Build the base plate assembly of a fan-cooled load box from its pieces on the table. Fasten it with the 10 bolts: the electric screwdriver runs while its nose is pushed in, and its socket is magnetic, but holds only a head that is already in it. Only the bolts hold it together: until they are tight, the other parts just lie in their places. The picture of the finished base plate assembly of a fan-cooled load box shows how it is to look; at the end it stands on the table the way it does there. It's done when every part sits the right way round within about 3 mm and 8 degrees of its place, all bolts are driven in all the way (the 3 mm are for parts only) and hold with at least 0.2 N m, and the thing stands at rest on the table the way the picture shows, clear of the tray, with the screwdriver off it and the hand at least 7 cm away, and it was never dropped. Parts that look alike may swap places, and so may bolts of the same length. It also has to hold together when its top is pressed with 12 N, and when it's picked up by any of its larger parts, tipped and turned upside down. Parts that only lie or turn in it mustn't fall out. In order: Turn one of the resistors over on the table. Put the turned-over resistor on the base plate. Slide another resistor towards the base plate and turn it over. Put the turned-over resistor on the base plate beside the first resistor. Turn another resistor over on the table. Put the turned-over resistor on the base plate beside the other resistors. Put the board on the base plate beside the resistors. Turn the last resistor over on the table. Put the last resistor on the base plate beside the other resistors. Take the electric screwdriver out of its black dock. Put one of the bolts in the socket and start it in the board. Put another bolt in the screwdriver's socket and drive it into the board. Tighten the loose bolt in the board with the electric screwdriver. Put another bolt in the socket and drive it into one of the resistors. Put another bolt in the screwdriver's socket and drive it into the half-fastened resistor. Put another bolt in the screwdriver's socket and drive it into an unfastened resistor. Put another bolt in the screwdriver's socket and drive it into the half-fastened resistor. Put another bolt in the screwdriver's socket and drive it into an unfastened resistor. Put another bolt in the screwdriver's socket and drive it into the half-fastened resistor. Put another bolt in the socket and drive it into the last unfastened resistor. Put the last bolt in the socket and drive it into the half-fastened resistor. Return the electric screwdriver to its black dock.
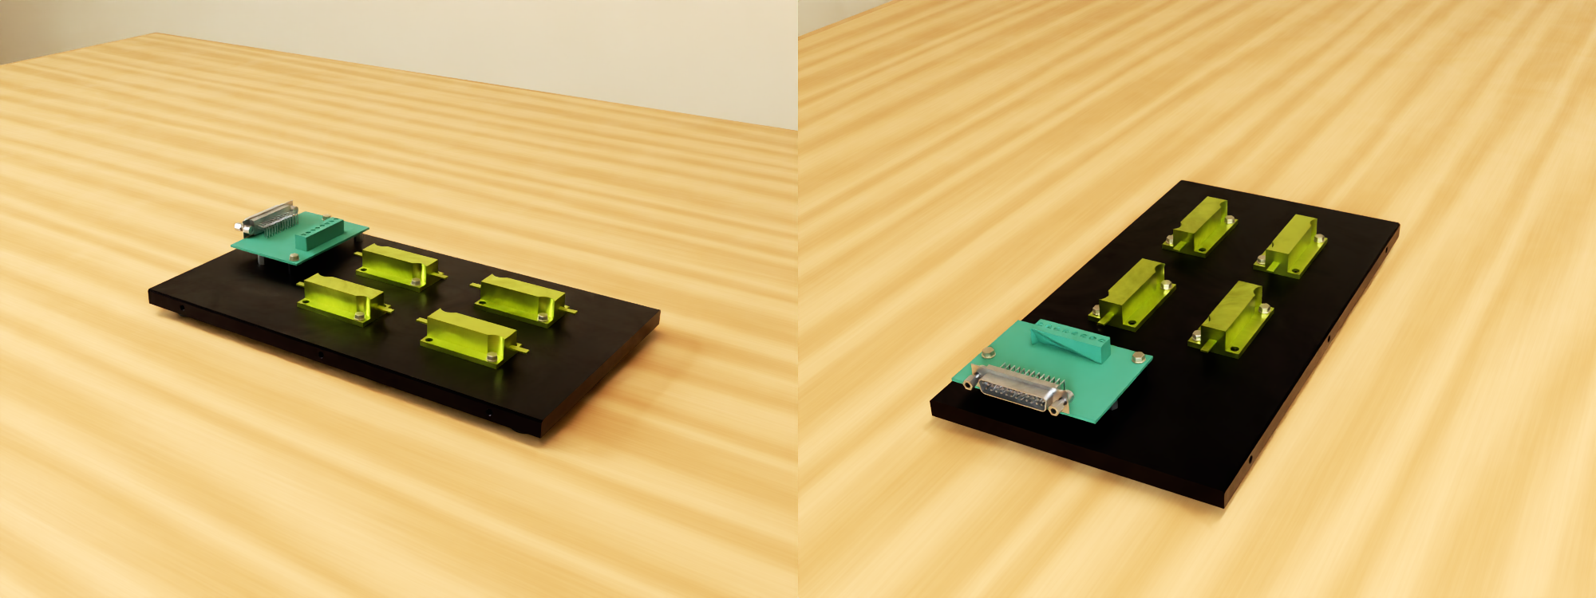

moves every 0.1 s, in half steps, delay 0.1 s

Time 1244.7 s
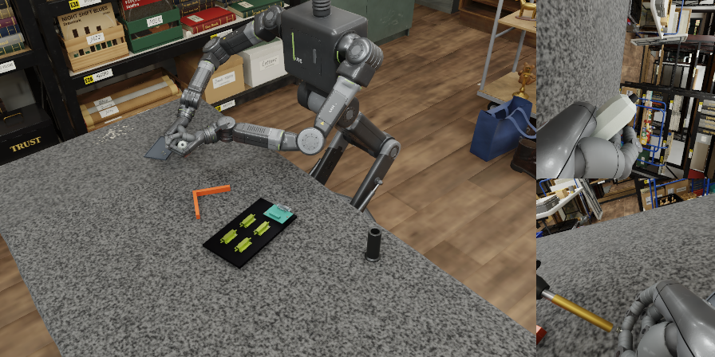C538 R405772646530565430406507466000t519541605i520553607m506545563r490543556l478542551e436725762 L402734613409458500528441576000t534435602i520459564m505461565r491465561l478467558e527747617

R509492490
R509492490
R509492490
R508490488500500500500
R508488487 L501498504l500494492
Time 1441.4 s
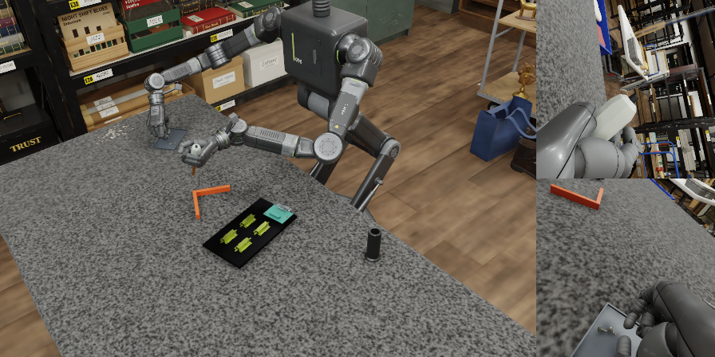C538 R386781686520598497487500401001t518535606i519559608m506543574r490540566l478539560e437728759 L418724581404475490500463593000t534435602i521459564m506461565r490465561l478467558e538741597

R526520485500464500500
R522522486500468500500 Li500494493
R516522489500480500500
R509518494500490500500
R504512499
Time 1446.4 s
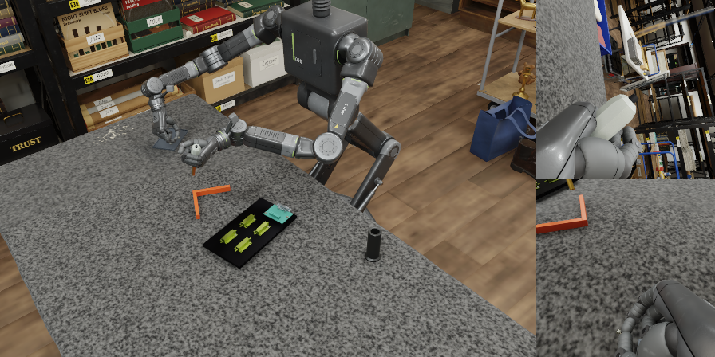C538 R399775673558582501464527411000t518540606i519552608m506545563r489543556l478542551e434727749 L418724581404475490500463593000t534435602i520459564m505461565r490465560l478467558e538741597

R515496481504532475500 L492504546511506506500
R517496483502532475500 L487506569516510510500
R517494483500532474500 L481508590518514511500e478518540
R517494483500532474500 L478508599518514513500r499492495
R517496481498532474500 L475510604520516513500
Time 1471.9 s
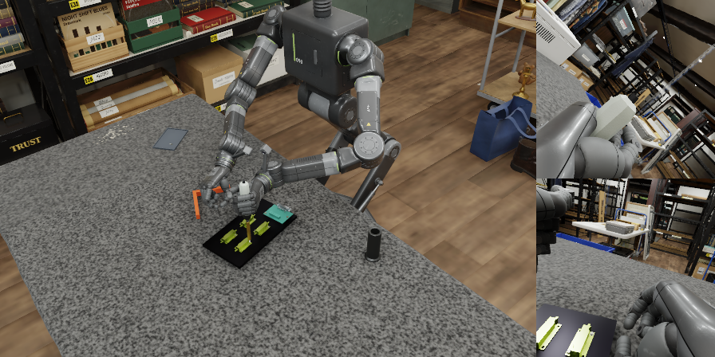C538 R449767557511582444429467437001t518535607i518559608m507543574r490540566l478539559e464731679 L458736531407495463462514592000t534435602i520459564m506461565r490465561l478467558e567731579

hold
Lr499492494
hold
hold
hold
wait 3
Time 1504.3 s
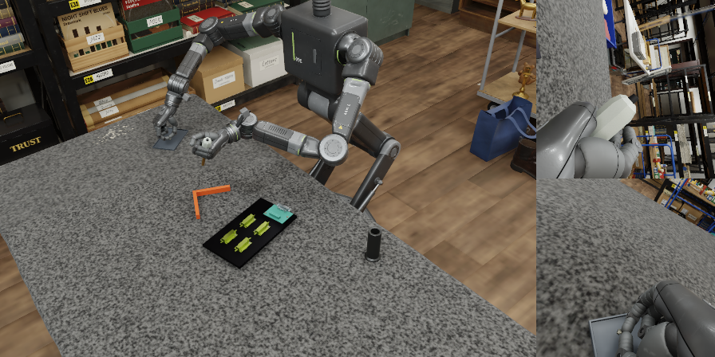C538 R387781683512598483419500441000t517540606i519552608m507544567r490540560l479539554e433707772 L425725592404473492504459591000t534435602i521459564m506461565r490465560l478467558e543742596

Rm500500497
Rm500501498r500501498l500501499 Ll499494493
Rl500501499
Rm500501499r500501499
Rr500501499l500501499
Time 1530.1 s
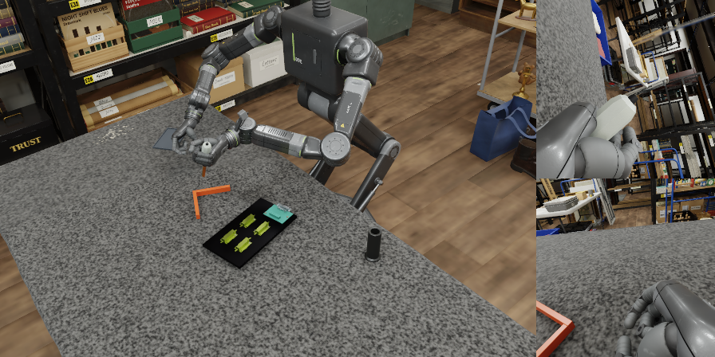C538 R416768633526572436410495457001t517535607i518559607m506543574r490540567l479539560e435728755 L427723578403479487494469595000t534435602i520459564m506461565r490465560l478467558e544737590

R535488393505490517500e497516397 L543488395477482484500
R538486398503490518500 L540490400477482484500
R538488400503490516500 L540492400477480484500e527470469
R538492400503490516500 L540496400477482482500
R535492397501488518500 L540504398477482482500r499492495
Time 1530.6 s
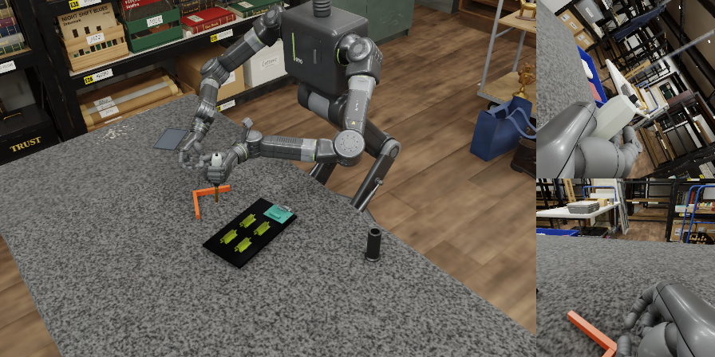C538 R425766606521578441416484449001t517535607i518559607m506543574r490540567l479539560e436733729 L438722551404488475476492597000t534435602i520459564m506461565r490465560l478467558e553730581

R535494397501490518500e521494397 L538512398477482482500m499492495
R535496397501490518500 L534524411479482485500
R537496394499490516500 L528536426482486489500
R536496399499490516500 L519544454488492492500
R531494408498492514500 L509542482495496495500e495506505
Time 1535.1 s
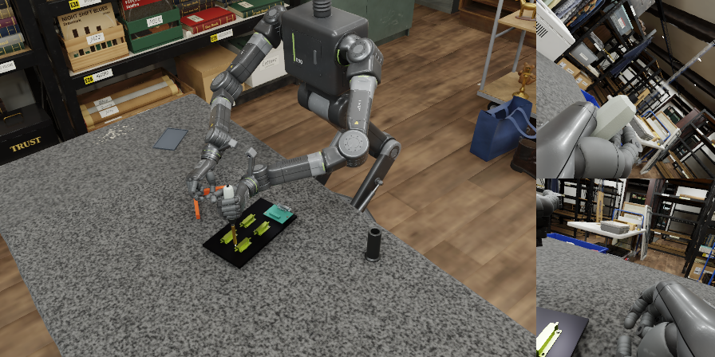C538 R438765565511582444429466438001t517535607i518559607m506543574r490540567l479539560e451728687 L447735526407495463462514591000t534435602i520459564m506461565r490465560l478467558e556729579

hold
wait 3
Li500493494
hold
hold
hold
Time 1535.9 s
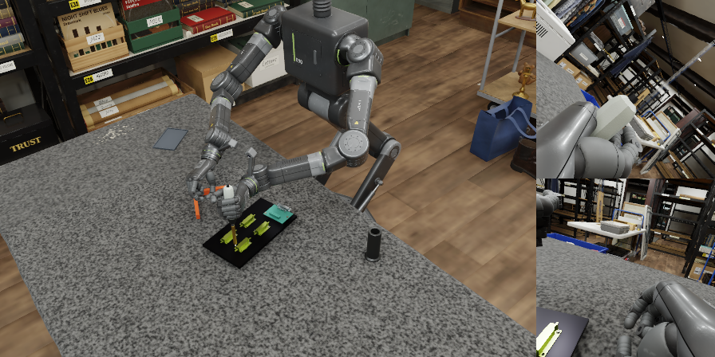C538 R438765565511582444429466438001t517535607i518559607m506543574r490540567l479539560e451728687 L447735526407495463462514591000t534435602i520459564m506461565r490465560l478467558e556729579

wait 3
Lm500492495r500492495
hold
Li501494493
hold
hold
Lr499492495
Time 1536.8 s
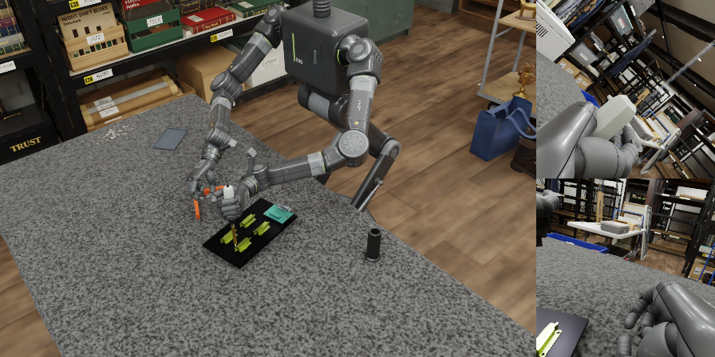C538 R437765565511582444429466438001t517535607i518559607m506543574r490540567l479539560e451728687 L447735526407495463462514591000t534435602i521459564m506461565r491465561l478467558e556729579

hold
hold
Lm499492495r498492494
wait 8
Li500493493
hold
Lm500492495
hold
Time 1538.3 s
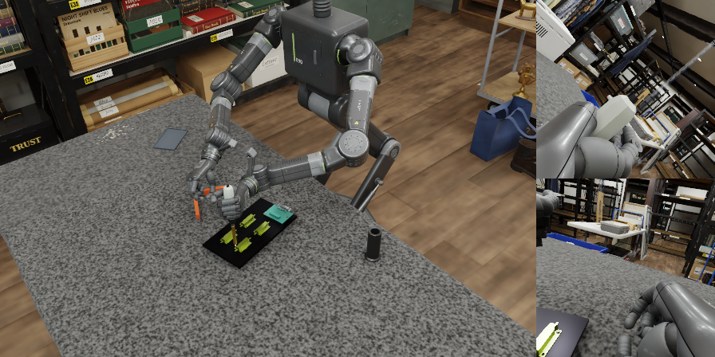C538 R437765565511582444429466438001t517535607i518559607m506543574r490540567l479539560e451728687 L447735526407495463462514591000t534435602i520459564m505461565r490465560l478467558e556729579

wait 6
Lr500492495
hold
hold
hold
hold
hold
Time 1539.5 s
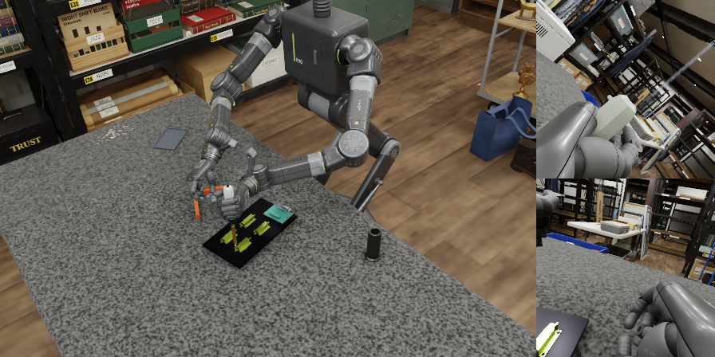C538 R438765565511582444429466438001t517535607i518559607m506543574r490540567l479539560e451728687 L447735526407495463462514591000t534435602i520459564m505461565r491465561l478467558e556729579

L500500502
L502502502r498492494
L502502502
L502500502
L500500502
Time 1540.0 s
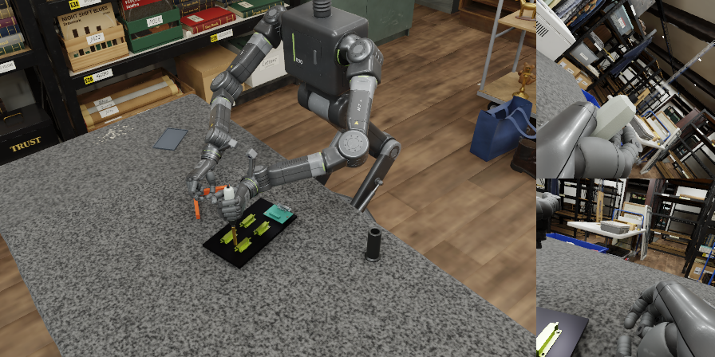C538 R437765565511582444429466438001t517535607i518559607m506543574r490540567l479539560e451728687 L447736526407495463462514591000t534435602i520459564m505461565r490465560l478467558e556730580

hold
L499500504
L501502504
hold
L503500504
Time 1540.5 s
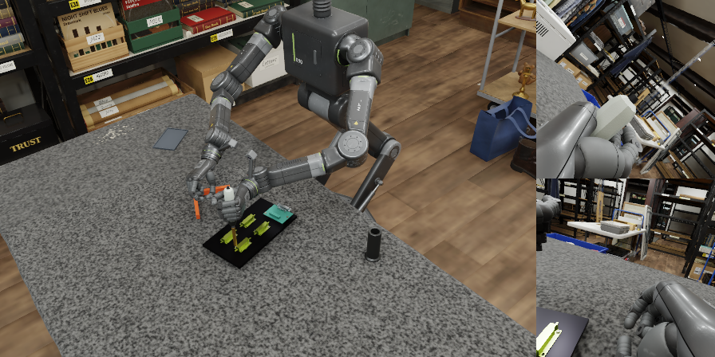C538 R438765565511582444429466438001t517535607i518559607m506543574r490540567l479539560e451728687 L447737526407495463462515591000t534435602i520459564m505461565r490465560l478467558e555730580

Lr499492495
hold
L500496502
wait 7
Lr500492494
hold
hold
L498498502
L498504502i501494493
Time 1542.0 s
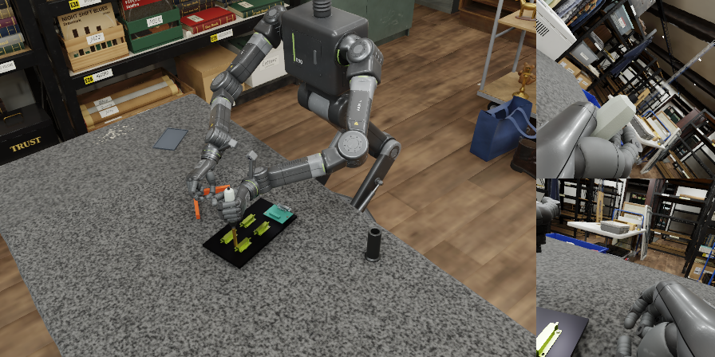C538 R437765565511582444429466438001t517535607i518559607m506543574r490540567l479539560e451728687 L447738526407495463462514591000t534435602i520459564m505461565r491465560l478467558e556730580

L498506502r499492495
L500506502
L500508502
L500510502r498492495
L500512502
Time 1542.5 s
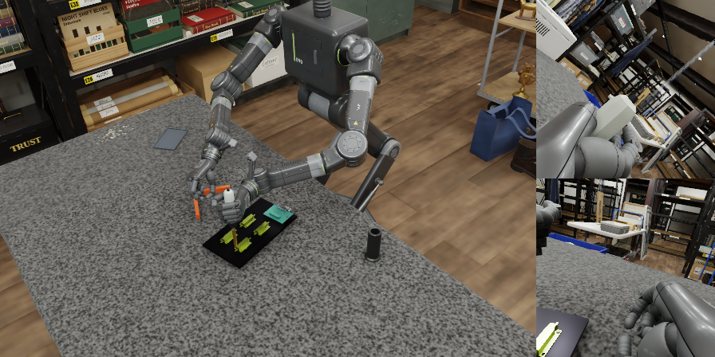C538 R438765565511582444429466438001t517535607i518559607m506543574r490540567l479539560e451728687 L447739526407496462462515591000t534435602i521459564m505461565r491465560l478467558e555730581

L502512502
L503512504
hold
Lr499492494
hold
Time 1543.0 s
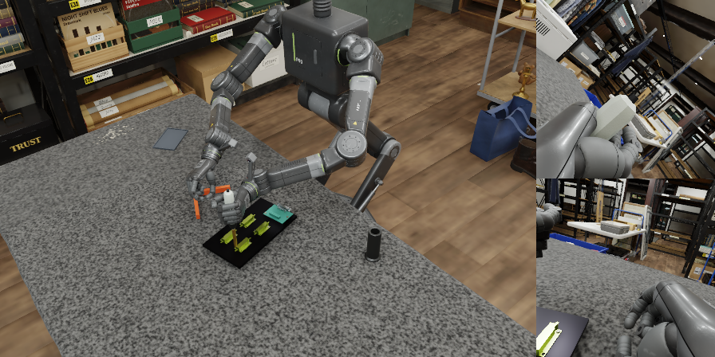C538 R438765565511582444429466438001t517535607i518559607m506543574r490540567l479539560e451728687 L447740526407496462462515591000t534435602i521459564m505461565r490465561l478467558e555731581

hold
Lm500491496
L500508502i500493494
hold
hold
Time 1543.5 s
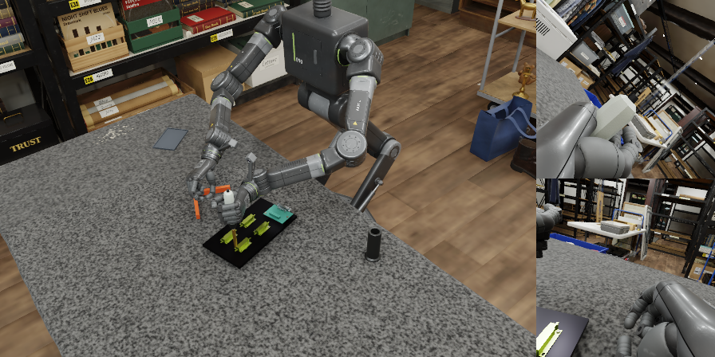C538 R438765565511582444429466438001t517535607i518559607m506543574r490540567l479539560e451728687 L447740526407496462462515591000t534435602i521459564m506461565r490465560l478467558e554731581

R500498502 L502510502
Lm500492495
hold
Li500494493
L503508504
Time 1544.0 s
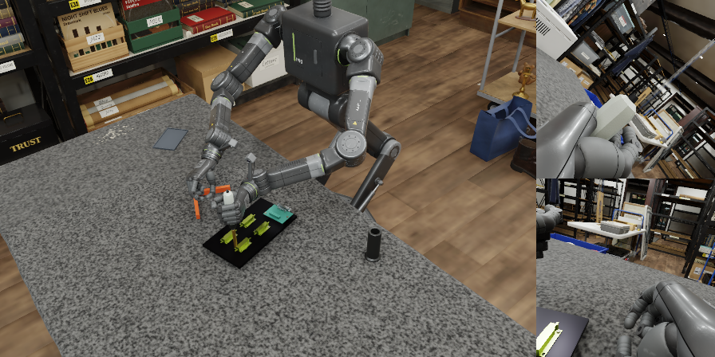C538 R438765565511582444429466438001t517535607i518559607m506543574r490540567l479539560e451728687 L447740526407497462462515591000t534435602i521459564m506461565r490465560l478467558e554731581

Lm499492495
L505510503
hold
hold
hold
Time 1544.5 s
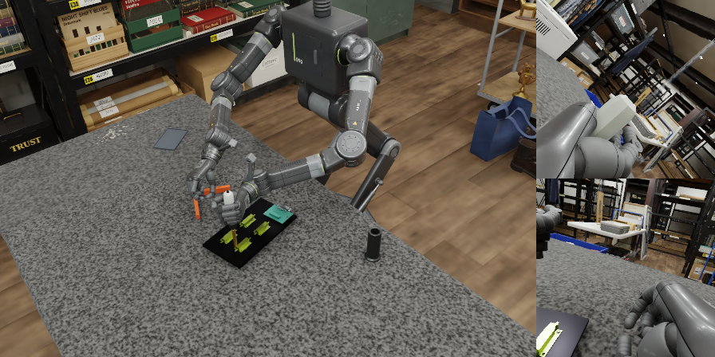C538 R438765565511582444429466438001t517535607i518559607m506543574r490540567l479539560e451728687 L447741526407497462462514591000t534435602i520459564m505461565r490465560l478467558e554731581

hold
Lr499492495
hold
hold
hold
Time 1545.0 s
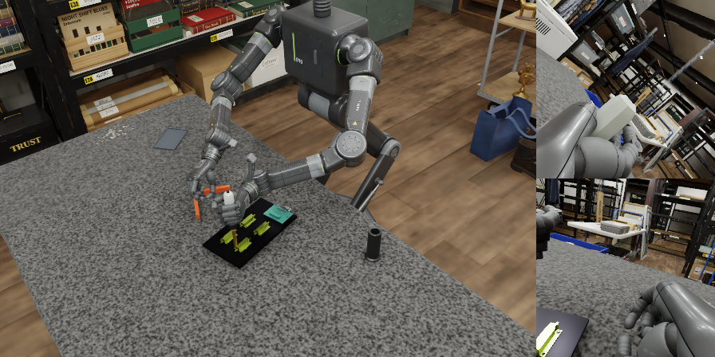C538 R438765565511582444429466438001t517535607i518559607m506543574r490540567l479539560e451728687 L447741526407496462462514591000t534435602i520459564m505461565r491465561l478467558e554731581

hold
hold
hold
hold
L503510504
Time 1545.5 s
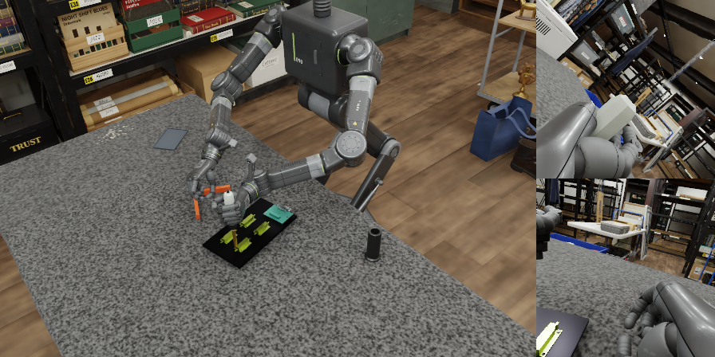C538 R438765565511582444429466438001t517535607i518559607m506543574r490540567l479539560e451728687 L447741526407496462462514591000t534435602i520459564m505461565r491465561l478467558e554731581

hold
L505510503l501493492
hold
Lr498492494
L503508504
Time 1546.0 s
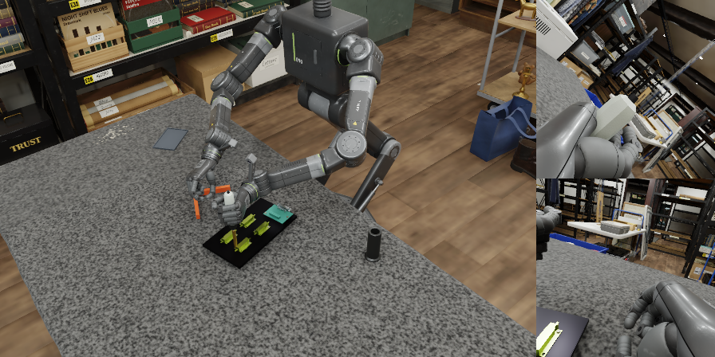C538 R438765565511582444429466438001t517535607i518559607m506543574r490540567l479539560e451728687 L447741526407496462462514592000t534435602i520459564m505461565r491465561l479467558e554731581

Ll500494493
hold
Ll499494493
Lm500492494
Ll500494492
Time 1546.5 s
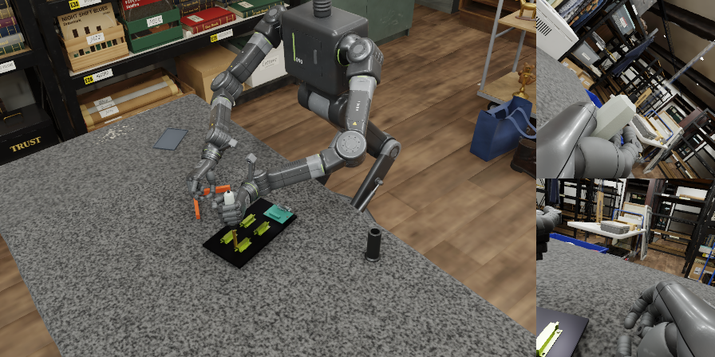C538 R438765565511582444429466438001t517535607i518559607m506543574r490540567l479539560e451728687 L447741526408496462462514591000t534435602i520459564m505461565r490465561l478466558e554731581

hold
Lr499492494
hold
hold
hold
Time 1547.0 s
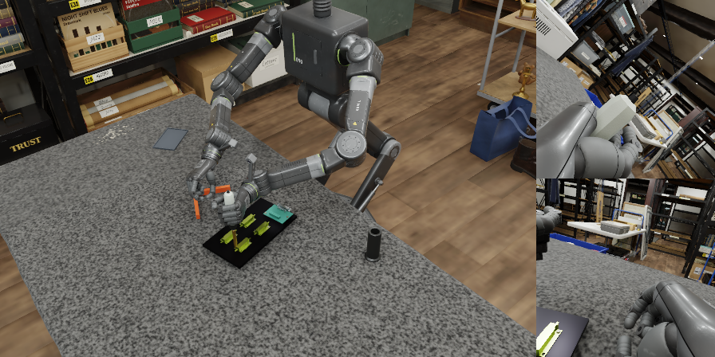C538 R438765565511582444429466438001t517535607i518559607m506543574r490540567l479539560e451728687 L447741526407496462462514591000t534435602i520459564m506461565r490465561l478467558e554731581

Li500494492
hold
Ll500494491
Lr499492494
L503506504i501494493
L503502504
L505496503
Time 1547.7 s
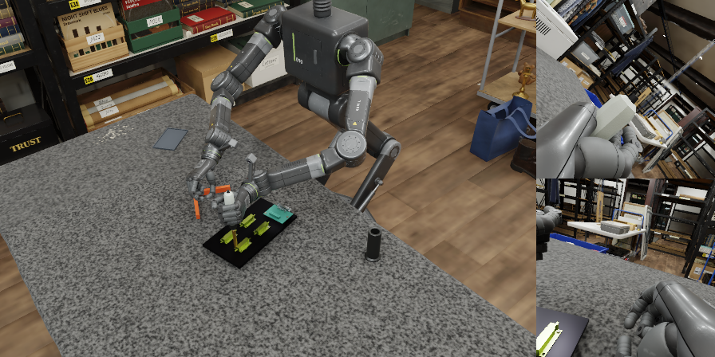C538 R438765565511582444429466438001t517535607i518559607m506543574r490540567l479539560e451728687 L447741526407496462462515591000t534435602i521459564m506461565r490465560l478467558e554731581

L503488504
L503476504
L502462502e504484489
L500450502
L501460504m499492495
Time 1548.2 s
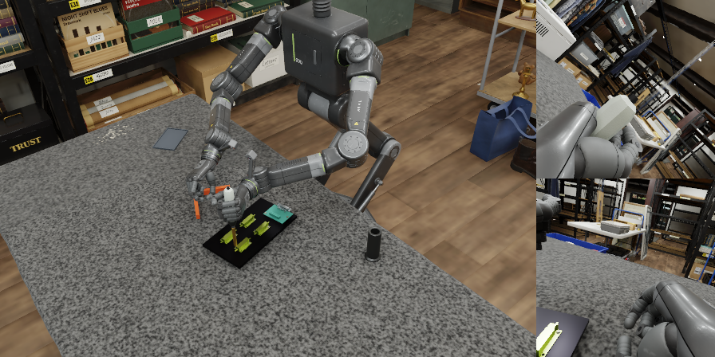C538 R438765565511582444429466438001t517535607i518559607m506543574r490540567l479539560e451728687 L447736526407495462462514591000t534435602i521459564m506461565r490465560l478467558e556730580

L501476504
Li500493493
Ll500494492
hold
hold
hold
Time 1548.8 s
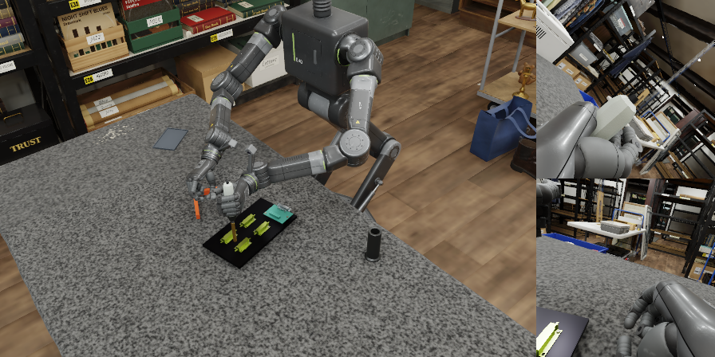C538 R438765565511582444430466438001t517535607i518559607m506543574r490540567l479539560e451728687 L447732526407495463462514591000t534435602i520459564m505461565r490465560l478467558e556728579

Lr500492495
Li500493494
Ll500493493
hold
hold
Lm500492495r499492494
hold
Ll500494492
hold
Lr498492494
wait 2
Li501494493
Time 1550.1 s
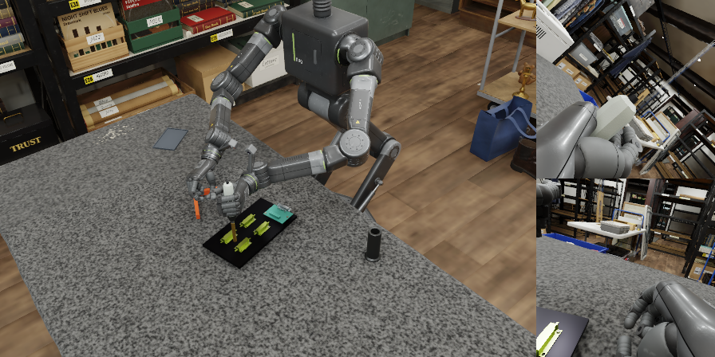C538 R438765565511582444429466438001t517535607i518559607m506543574r490540567l479539560e451728687 L447732526407495463462514591000t534435602i520459564m505461565r490465560l478467558e556728579

hold
hold
hold
Lr499492494
hold
hold
hold
hold
hold
hold
hold
hold
hold
Lr500492494
Lm500492495
hold
Ll500494492
hold
Li500493493r499492495
hold
hold
hold
Lr498492494
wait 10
Lr499492495
hold
hold
hold
hold
hold
hold
hold
Lr500492494
hold
hold
hold
hold
hold
Lr499492494
hold
Lm499491496
Lr498492495
hold
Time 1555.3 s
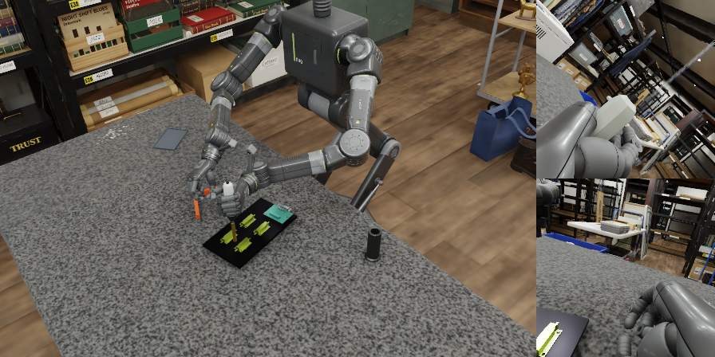C538 R438765565511582444429466438001t517535607i518559607m506543574r490540567l479539560e451728687 L447732526407495463462514591000t534435602i520459564m505461565r491465560l478467558e556728579

hold
Lm500492495
hold
Ll500494491
hold
Lr499492494
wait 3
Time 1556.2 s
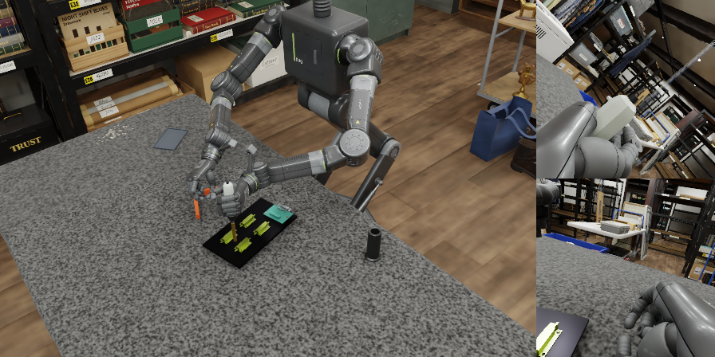C538 R438765565511582444429466438001t517535607i518559607m506543574r490540567l479539560e451728687 L447732526407495463462514591000t534435602i520459564m505461565r490465560l478467558e556728579

hold
Lm500492495
hold
hold
Ll501493492
hold
Li501494493
hold
Ll500494492
hold
hold
Lr500492495
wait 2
Ll500493493
hold
Lr499492495
hold
